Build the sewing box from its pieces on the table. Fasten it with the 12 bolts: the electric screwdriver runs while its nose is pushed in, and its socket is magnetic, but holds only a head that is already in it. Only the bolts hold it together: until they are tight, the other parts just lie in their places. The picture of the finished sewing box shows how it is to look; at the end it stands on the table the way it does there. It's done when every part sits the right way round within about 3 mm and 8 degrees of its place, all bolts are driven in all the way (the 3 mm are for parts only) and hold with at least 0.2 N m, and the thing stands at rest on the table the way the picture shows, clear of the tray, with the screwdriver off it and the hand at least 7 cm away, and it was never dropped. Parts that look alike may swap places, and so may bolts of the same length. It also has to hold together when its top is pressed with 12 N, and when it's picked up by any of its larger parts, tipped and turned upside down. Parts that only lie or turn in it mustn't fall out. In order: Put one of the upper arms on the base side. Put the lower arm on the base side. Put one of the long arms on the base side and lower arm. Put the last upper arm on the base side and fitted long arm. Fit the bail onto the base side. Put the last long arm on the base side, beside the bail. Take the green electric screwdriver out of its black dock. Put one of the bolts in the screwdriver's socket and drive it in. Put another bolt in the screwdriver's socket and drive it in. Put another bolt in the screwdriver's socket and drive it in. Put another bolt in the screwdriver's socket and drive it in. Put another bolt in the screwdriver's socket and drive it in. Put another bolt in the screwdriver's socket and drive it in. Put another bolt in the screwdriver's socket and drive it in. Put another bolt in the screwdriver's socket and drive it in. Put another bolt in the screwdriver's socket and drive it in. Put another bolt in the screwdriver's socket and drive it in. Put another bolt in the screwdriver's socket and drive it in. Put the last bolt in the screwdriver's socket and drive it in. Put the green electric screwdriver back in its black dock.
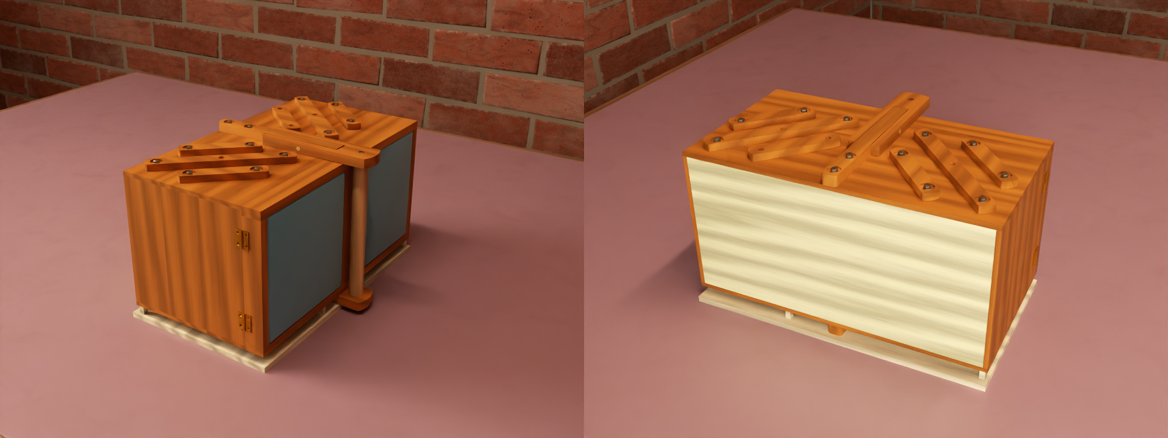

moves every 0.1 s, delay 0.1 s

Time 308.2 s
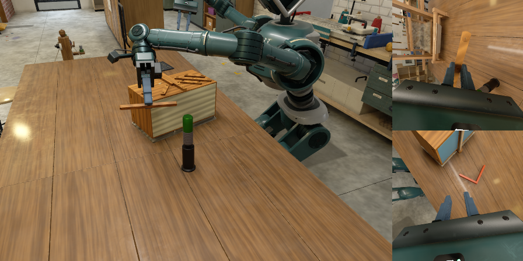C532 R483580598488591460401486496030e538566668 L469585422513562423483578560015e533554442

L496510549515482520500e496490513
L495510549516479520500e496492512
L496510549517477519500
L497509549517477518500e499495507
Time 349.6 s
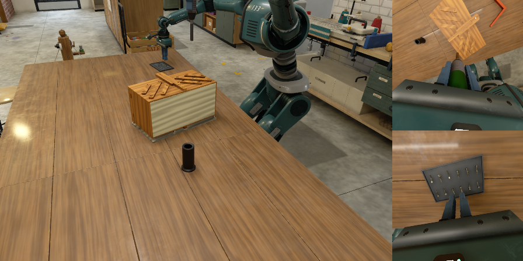C532 R452643683501600498446502584011e522564701 L496540507498600499524502597031e555516472

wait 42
R500500499
R500501496
R498503490500499500500
R496506483500498500500
R494508479500497500500
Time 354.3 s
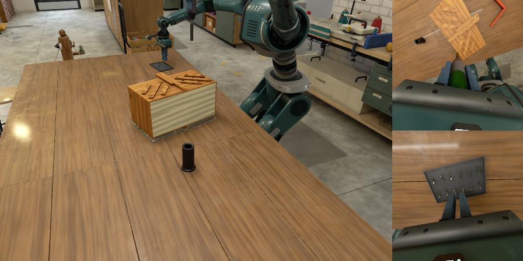C532 R451643680501600498446502584011e521564700 L496540507498600499524502597031e555516472

R493510478500497500500
R494510481500498500500
R497509488
R499507495
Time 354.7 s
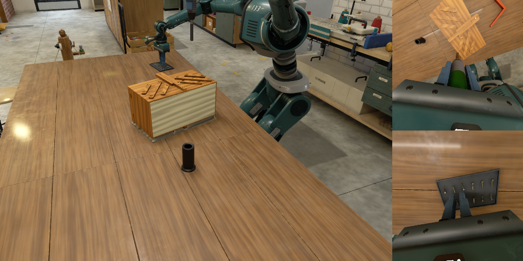C532 R448648671502600498442502582011e516567695 L496540507498600499524502597031e555516472

R500504499
hold
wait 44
R500501500
R500502500
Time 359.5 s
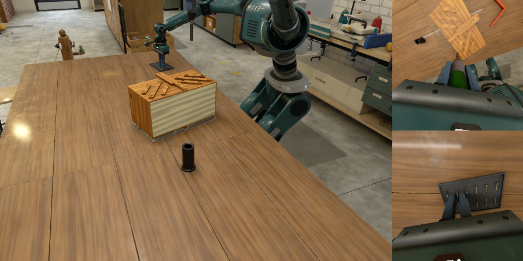C532 R448649670501600498442502582011e516567695 L496540507498600499524502597031e555516472

R500503501
R500504501
R500505500
R500505499
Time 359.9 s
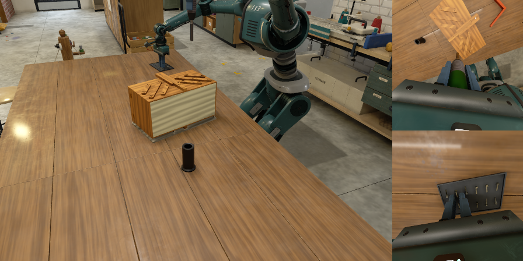C532 R448651670501600498442502582011e516568694 L496540507498600499524502597031e555516472

R500505500
R500505500
R500504500
R500500500
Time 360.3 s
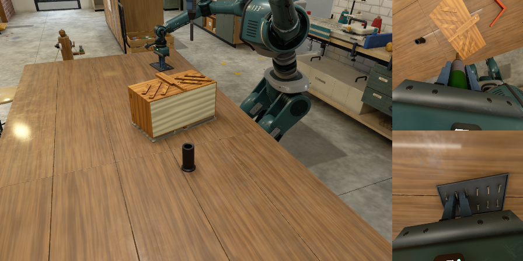C532 R448652670501600498442502582011e515569694 L496540507497600499524502597031e555516472

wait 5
R500500500500500500489
hold
hold
hold
hold
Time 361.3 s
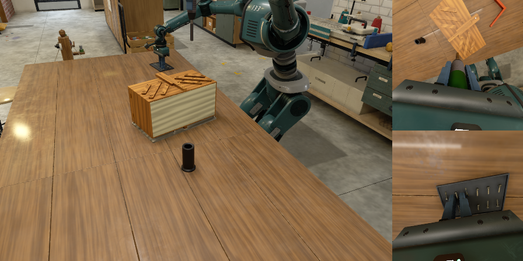C532 R448652670501600498442502582011e515569694 L496540507498600499524502597031e555516472

hold
hold
hold
hold
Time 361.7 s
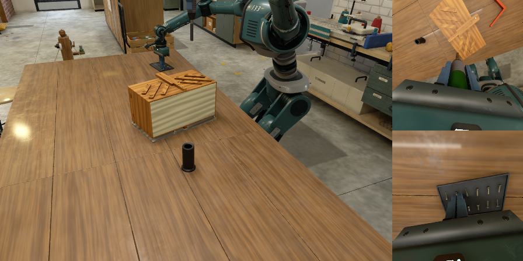C532 R448652670501600498442502582001e515569694 L496540507498600499524502597031e555516472

hold
hold
hold
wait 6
R500497500 L500500502
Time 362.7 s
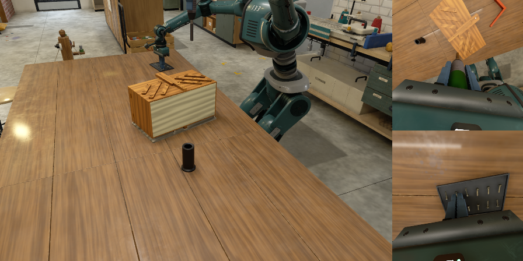C532 R448652670501600498442502582002e515569694 L496540507498600499524502597031e555516472

R500492500 L499500505
R502484497 L498502512
R504478491 L497504521
R507476483497498500500 L495505530
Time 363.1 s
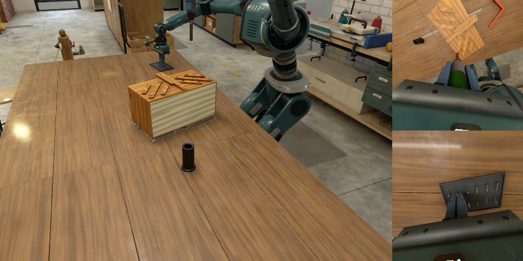C532 R449646668501600498442502582002e516566695 L495541512497600499524502597031e553515474

R510478474492494500500 L494505537
R513478466486491500500 L493506542
R517474459481488501500 L494506544e485489523
R519471454477485503500 L494507543
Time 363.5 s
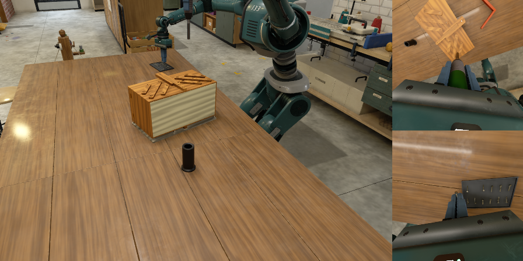C532 R454637656501599483434513574002e519564698 L492543527498600499524502597031e547512480

R519471452474483505500 L494507543
R518472451472483506500 L493509543
R517472451470483508500 L492509543
R517470452469484511500 L493508544
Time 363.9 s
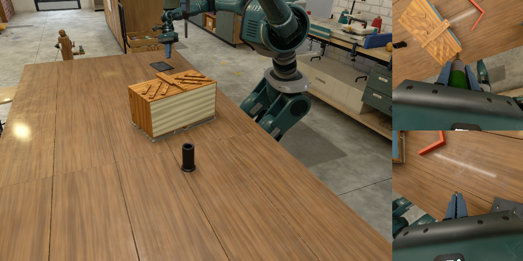C532 R462624634503585448417531546002e525565703 L489547546498600499524502597031e540509491

R517469454469485513500e511509507 L493508544e485495534
R518468454469487515500 L493509544
R519468454470489516500 L493508542
R519468455472491515500 L494507542
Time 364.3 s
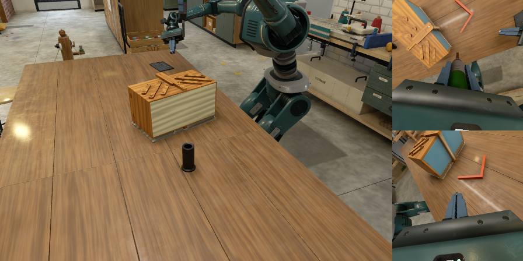C532 R470610613503554416404526513002e529569706 L486551565498600499524502597031e533508506

R518469456474493515500 L494508542
R517472460478495513500 L494507538
R515475465483497510500 L494505532
R512481473488498507500 L496503523
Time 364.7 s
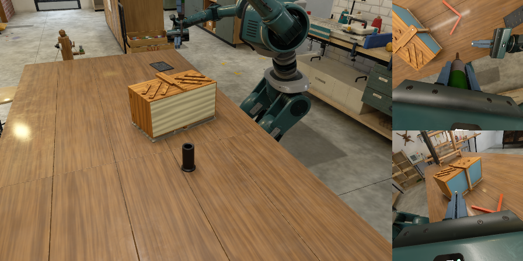C532 R477596595504523403400507498002e530578705 L483555583498600499524502597031e527509521

R508488482493499504500 L498502515
R505493490496500502500 L499501508
hold
hold
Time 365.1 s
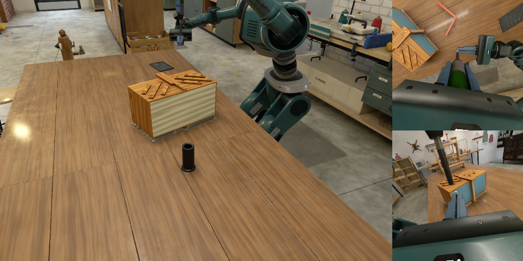C532 R481591587504513401400501496002e528582702 L482556589498600499524502597031e525511529

hold
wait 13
L499500500
L498503500
L498507500
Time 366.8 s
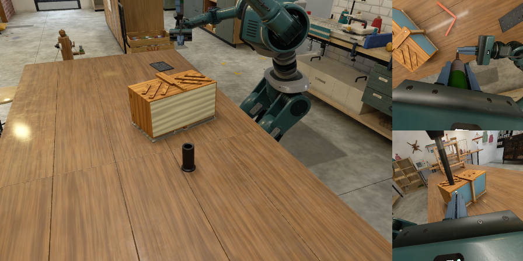C532 R481591588504513401400501496002e528582702 L482556588498600499524502597031e525511528

L499510500
L499510500
L499508500
L500505500
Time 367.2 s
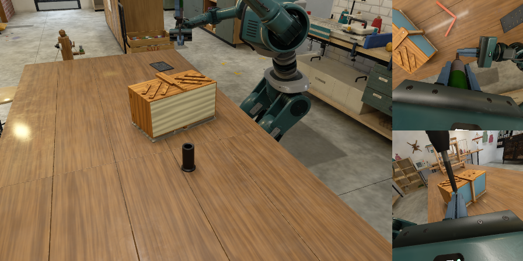C532 R480591588504513401400501496002e528582702 L481560589498600499524502597031e524512528

L500504500
L500505500e501499500
L500505500
L500505500
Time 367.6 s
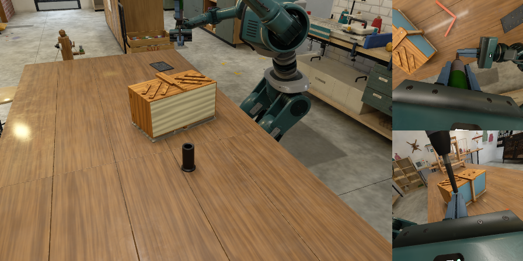C532 R480592588504514401400501496002e528582702 L481562588498600499524501597031e524513528

L500505499
hold
L500505499
hold
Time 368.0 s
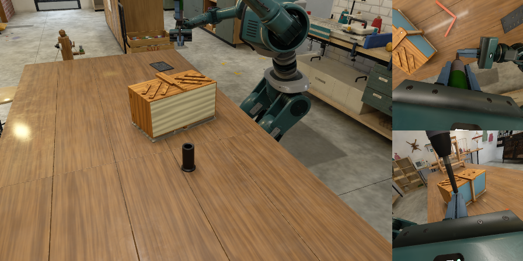C532 R480592588504514401400501497002e528582702 L481562588498600499524501597031e524512527

hold
L500502500
L500500500
L500498500
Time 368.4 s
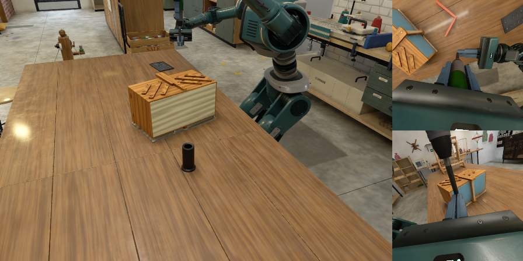C532 R480591588504514401400501497001e528582702 L481562588498600499524501597031e524513527

hold
L500500500
hold
hold
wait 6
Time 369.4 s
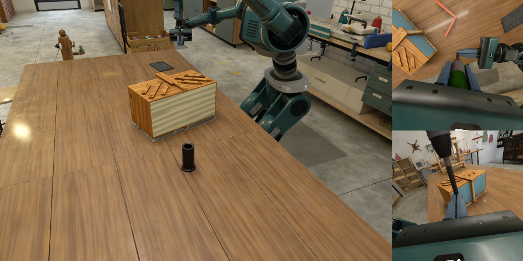C532 R480591588504513401400501496002e528582702 L481562588498600499524501597031e524512528

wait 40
R500499500500500500514
R500500500500500500506
R500500500500500500505
R500502500 L500497500
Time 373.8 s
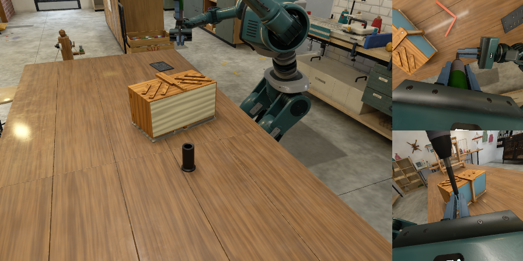C532 R480591588504513401400501496007e528582702 L481562588498600499524502597031e524512528

R500504499 L500493500
R501505500 L500486500
R501506502 L500478500
R501504508 L500478494
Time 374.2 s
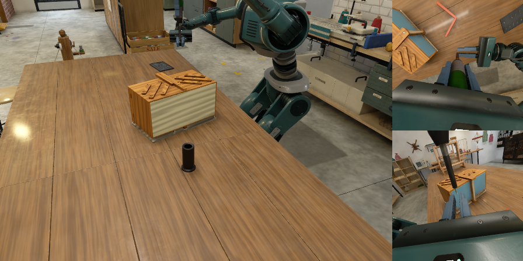C532 R481593588504513401400501496011e528582702 L481558588498600499524502597031e524512528

R500502516e508495508 L501485485
R498503525 L502494473
R496505533 L504501464e507495465
R494509535503500499500 L504505459
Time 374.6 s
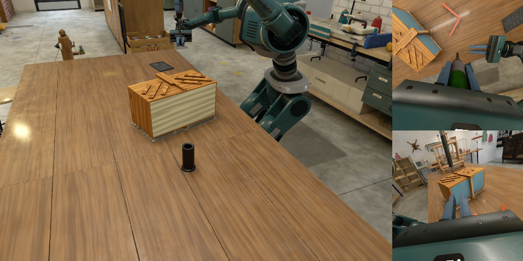C532 R480595598504513401400501497011e534580707 L482554577497600499524502597031e527509519

R493514531507500496500 L504507457
R490521532513501492500 L503508456
R486527539520503489500 L502507456
R484529543525505487500 L502506457
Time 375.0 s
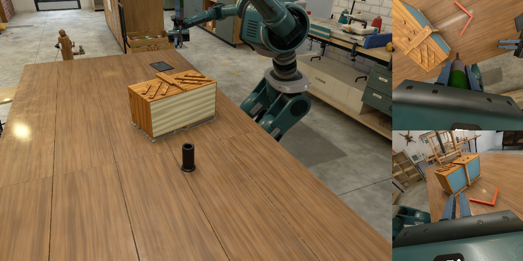C532 R476602611504527404400510499011e537577709 L483557561497600499524501597031e530510506

R484530545528508485500 L503507457e514505468
R484530545530510485500 L504508456
R484529545531511486500 L504507455
R484529545532513488500 L504506455
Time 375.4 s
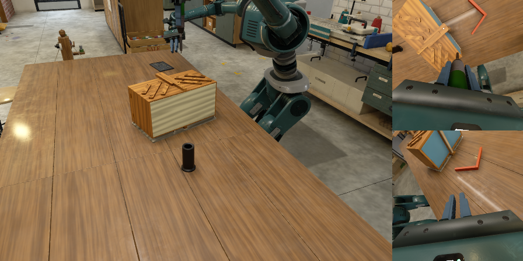C532 R469616631503564423406528519011e536571710 L484560542497600499524502597031e536513491

R485529546532515489500 L503505457
R486529547531516491500 L503505458e517509475
R486529548531516493500 L503506459
R485529548529515495500 L504506459
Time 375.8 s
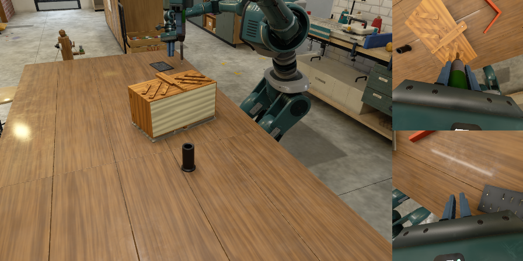C532 R462630653502592460419525553011e532568708 L486563522497600499524501597031e543518478

R484527547526514497500e485498490 L504507458
R485523541521512499500 L503507459
R488519532514508500500 L503506463
R492518524508504500500 L503509470
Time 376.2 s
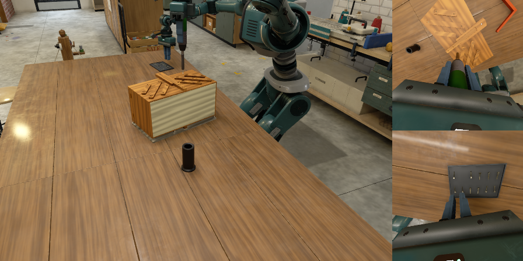C532 R456641675502600495433505574011e525568703 L488567502498600499524501597031e552526467

R494519518504502500500 L502513478
R496519511 L501513487
R498516505 L500510495
R499510502 L500506500
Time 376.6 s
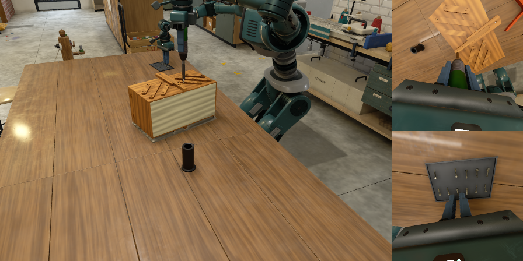C532 R454648680502600499435502576011e524570702 L488572496497600499524502597031e555529464

hold
L500500500
hold
L500499500
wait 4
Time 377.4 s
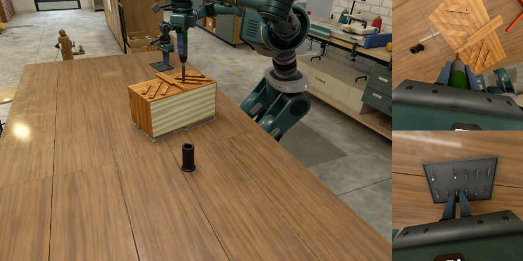C532 R453650681502600499434502576011e523571701 L488573496498600499524502597031e555530463

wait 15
L500500500
L499502500e501498501
L499503500
L499503500
L500504500
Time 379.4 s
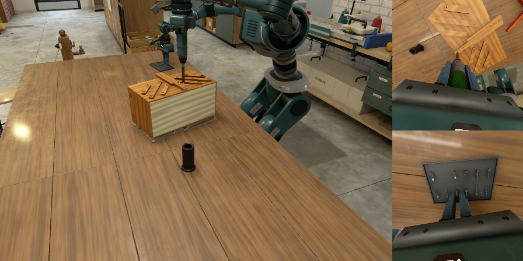C532 R453650681502600499434502575011e523571701 L488574496497600499524502597031e555530463

L500505500
L500504500
L500504499
L500506499
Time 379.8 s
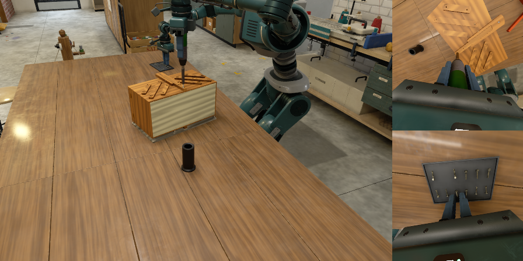C532 R454650681502600498434502576011e523571701 L488576496497600499524502597031e555530463

L500499500
hold
hold
hold
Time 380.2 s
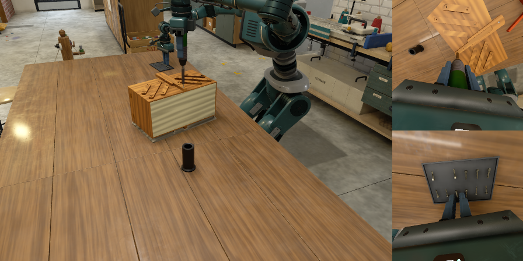C532 R453650681502600499434502576011e523571701 L488576496498600499524502597031e555530463

hold
hold
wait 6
L499501499
L499503499
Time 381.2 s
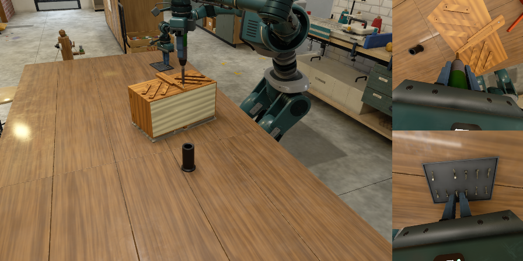C532 R453650681502600499434502576011e523571701 L488576496497600499524502597031e555530463

L500504499
L500504499
L501504499
hold
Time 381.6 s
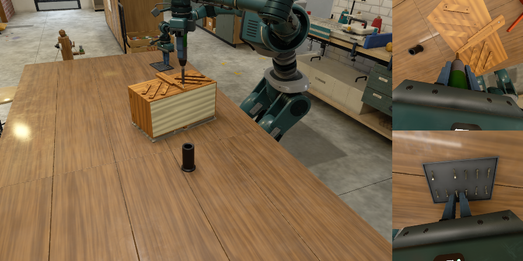C532 R454650681502600498434502576011e523571701 L488577496497600499524501597031e555531463

L501504500
L500504501
L499504501
L499500501
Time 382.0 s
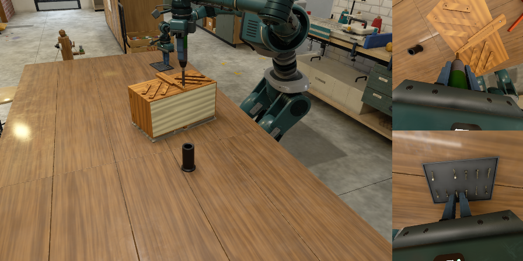C532 R453650681502600499434502576011e523571701 L488578496498600499524502597031e555531463

L499501501
L498503500
L499504498
L500506498
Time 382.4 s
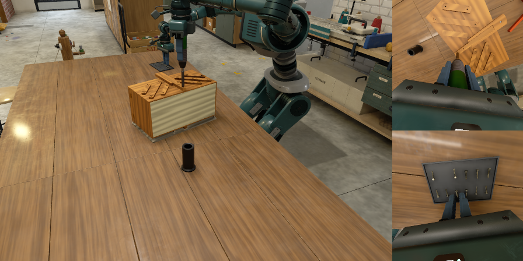C532 R454650681502600498434502575011e523571701 L487578496498600499524502597031e554531463

L501505498
hold
L501504499
hold
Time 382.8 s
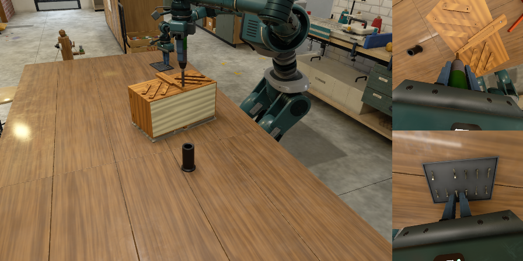C532 R454650681502600498434502576011e523571701 L488579496498600499524501597031e555532463

L500504500
hold
hold
hold
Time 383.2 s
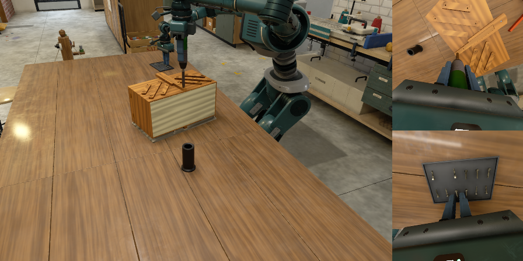C532 R454650681502600498434502576011e523571701 L488579496498600499524502597031e554532463

hold
hold
L499504499e486548490
hold
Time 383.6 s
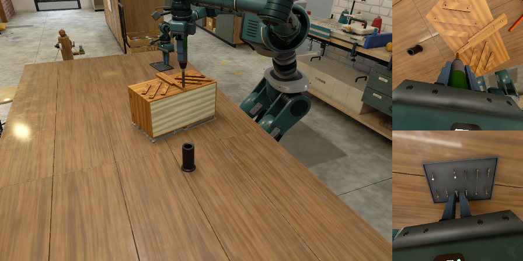C532 R454650681502600498434502575011e523571701 L488579496498600498525502597031e554532463

hold
hold
hold
L499505499
